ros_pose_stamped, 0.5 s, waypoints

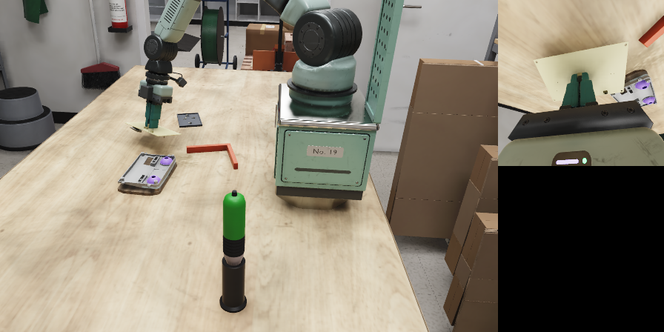R 474 -217 68, 15 20 -97, -84 54 -2, 7. Camera 110 936 563, 5 -88 -47, -100 -7 3
pose: {position: {x: 0.4735, y: -0.2173, z: 0.0675}, orientation: {x: -0.476, y: 0.870, z: 0.053, w: 0.113}}
gripper: {position: 0.0068}

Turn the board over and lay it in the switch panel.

pose: {position: {x: 0.4649, y: -0.1127, z: 0.0865}, orientation: {x: -0.234, y: 0.970, z: 0.047, w: 0.037}}
gripper: {position: 0.0004}
